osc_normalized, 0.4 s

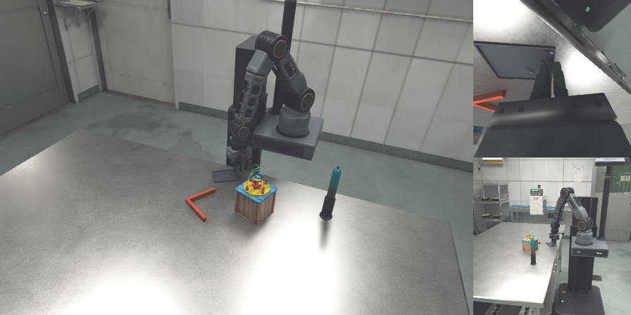R -104 -284 32, 5 -5 -100, 68 73 -1, 8. Base. Camera 270 -1441 872, -27 80 -54, 94 35 5

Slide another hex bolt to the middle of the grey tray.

[0.009, -0.003, -0.081, 0.000, 0.000, 0.000, 0.80, 0.000, 0.000, 0.000]
